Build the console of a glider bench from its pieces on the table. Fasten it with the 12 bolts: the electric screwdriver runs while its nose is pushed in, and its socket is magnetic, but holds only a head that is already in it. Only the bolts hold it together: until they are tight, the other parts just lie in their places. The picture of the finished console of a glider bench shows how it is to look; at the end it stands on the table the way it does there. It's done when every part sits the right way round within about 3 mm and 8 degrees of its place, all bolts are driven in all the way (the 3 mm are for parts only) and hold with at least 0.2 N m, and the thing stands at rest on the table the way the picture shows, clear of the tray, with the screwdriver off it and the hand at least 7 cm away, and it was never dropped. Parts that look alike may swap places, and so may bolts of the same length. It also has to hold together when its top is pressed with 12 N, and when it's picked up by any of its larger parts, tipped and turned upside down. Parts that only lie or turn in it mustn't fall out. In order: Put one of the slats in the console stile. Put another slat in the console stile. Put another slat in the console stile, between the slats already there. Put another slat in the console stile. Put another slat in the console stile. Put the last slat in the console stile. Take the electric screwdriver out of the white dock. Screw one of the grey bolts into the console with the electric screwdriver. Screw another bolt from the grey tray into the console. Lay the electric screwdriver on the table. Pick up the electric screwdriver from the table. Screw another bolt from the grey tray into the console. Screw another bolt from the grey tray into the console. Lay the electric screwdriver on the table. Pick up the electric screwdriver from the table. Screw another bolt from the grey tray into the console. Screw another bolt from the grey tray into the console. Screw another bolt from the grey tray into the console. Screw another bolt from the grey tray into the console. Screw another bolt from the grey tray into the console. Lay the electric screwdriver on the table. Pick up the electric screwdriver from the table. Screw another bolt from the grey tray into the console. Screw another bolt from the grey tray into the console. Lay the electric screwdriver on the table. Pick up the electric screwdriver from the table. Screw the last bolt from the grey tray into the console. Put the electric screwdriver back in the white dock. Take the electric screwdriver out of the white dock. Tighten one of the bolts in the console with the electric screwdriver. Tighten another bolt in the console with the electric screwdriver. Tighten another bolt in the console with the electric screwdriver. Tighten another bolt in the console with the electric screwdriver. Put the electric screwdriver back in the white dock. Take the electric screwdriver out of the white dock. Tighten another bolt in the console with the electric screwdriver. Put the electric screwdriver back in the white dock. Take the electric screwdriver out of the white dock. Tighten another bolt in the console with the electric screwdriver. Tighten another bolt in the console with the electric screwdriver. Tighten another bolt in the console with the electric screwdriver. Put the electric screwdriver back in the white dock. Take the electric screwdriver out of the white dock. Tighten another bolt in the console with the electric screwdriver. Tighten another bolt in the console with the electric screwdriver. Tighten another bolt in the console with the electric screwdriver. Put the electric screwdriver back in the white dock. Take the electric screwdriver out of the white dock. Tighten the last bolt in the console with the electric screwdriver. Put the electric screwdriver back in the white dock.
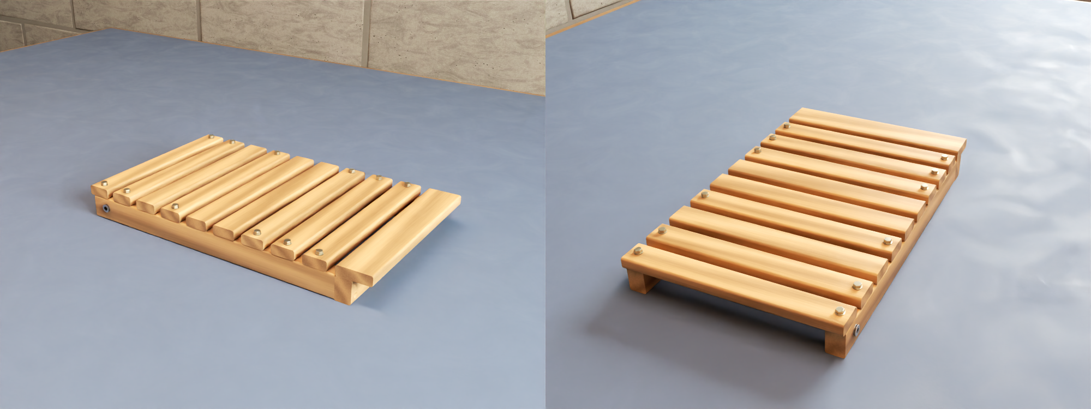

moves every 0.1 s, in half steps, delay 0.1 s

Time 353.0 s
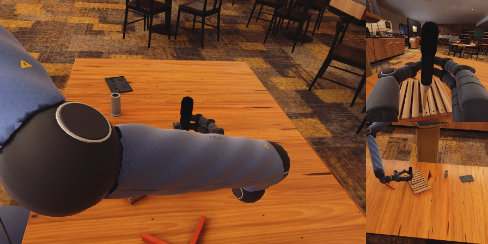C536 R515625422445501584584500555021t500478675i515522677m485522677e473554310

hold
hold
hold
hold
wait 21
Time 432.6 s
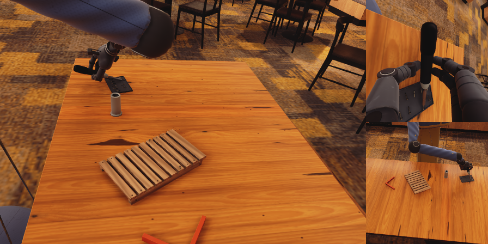C536 R416660558448577537484449585023t500476676i515521678m485521678e486560426

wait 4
R500496500
R501496502
hold
hold
hold
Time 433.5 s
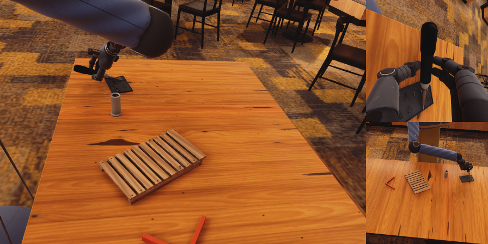C536 R416660559448577537484449585023t500476676i515521678m485521678e486560426

hold
hold
hold
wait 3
R497496499
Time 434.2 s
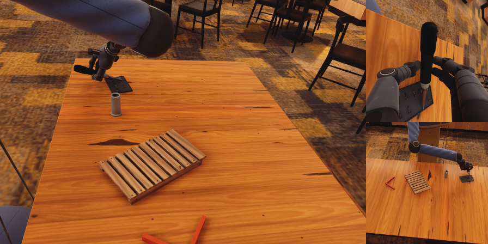C536 R416660559448577537484449585023t500476676i515521678m485521678e486560426

R492496497
R483494492503502501500
R473490488508504503500
R470490487512504503500e502522458
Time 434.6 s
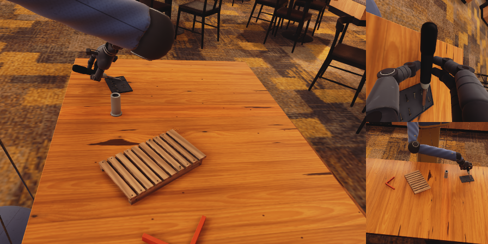C536 R414660557448576539486448584023t500476676i515521678m485521678e486561425

R476490489513506505500
R486492493511506506500
R492496497
hold
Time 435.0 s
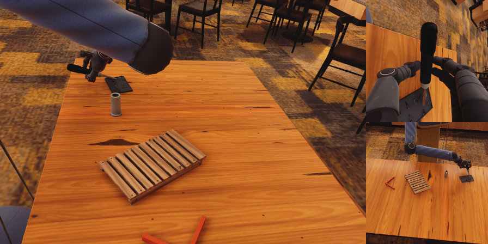C536 R410658555447571547491440580023t500476676i515521678m485521678e486566416

hold
hold
hold
hold
hold
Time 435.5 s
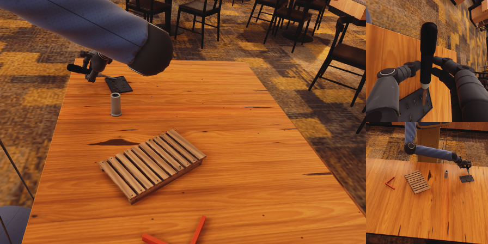C536 R410658555447571547491440580023t500476676i515521678m485521678e486567415

hold
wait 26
R501496502
R508496509500502500500
R516496513500504500500
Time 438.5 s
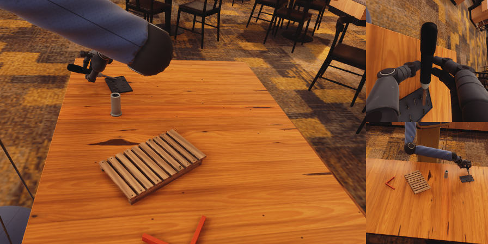C536 R410658556447571547491440580023t500476676i515521678m485521678e486567415

R518500512
R515506509
hold
hold
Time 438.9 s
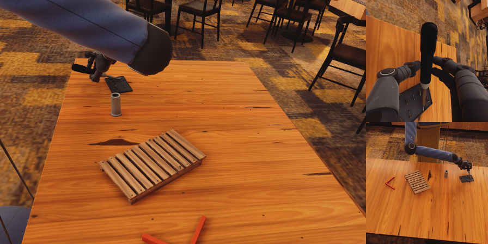C536 R414659558448570548492440580023t500476676i515521678m485521678e486567416

hold
hold
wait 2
R501498502
R505498502
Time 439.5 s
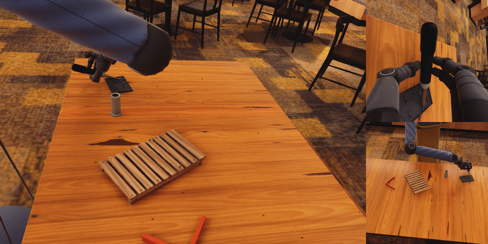C536 R414659558448571548492440580023t500476676i515521678m485521678e486567416

R508498503
R505500502
R501502502e502496506
hold
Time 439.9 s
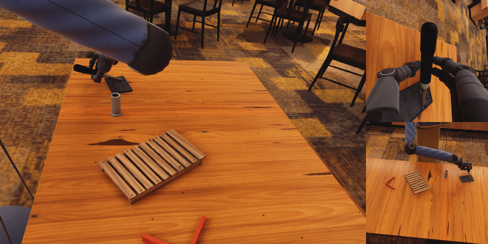C536 R416660559448570548492440580023t500476676i515521678m485521678e486567416

R500496500
hold
hold
R500498500
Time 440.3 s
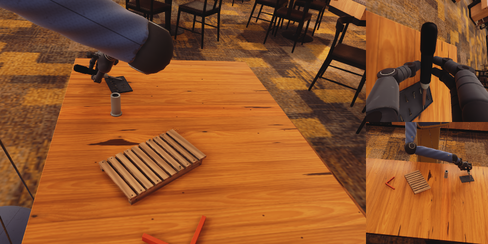C536 R416660559448570548492440580023t500476676i515521678m485521678e486566417

hold
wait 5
R497496499
R494494496
R487494495
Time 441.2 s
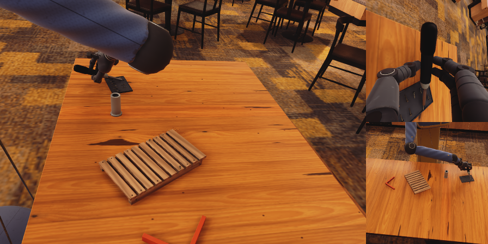C536 R416660558448571548492440580023t500476676i515521678m485521678e486566416

R476492490505502502500
R469490487510504504500
R472490486513506505500
R481490491513506505500
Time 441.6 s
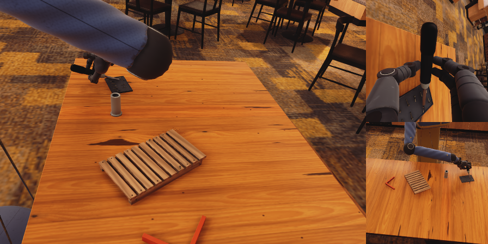C536 R412659557448568551494437578023t500476676i515521678m485521678e486569412

R490494496508504503500
hold
hold
hold
